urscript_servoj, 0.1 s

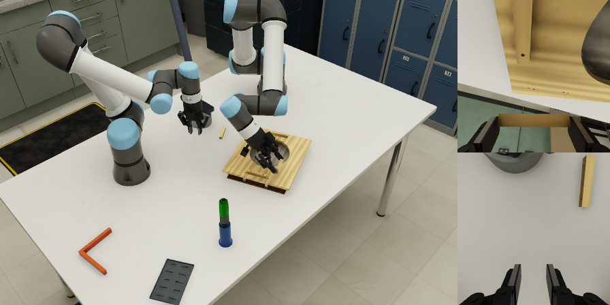R joints 50 -23 146 123 90 -74, 126 -132 102, 0 0 -100, 83 56 0, 30. L joints 48 32 99 147 129 -109, 517 -66 116, 61 25 -75, -45 89 -7, 77. Camera 1286 -1002 1202, -56 51 -65, 69 72 -3
servoj([0.8761, -0.4034, 2.5463, 2.1441, 1.5705, -1.2874]) # right
rq_move(165) # right
servoj([0.8407, 0.5519, 1.7353, 2.5693, 2.2458, -1.9093]) # left
rq_move(26) # left

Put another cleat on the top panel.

servoj([0.8462, 0.5817, 1.7932, 2.7485, 2.3862, -2.0307]) # left
rq_move(60) # left
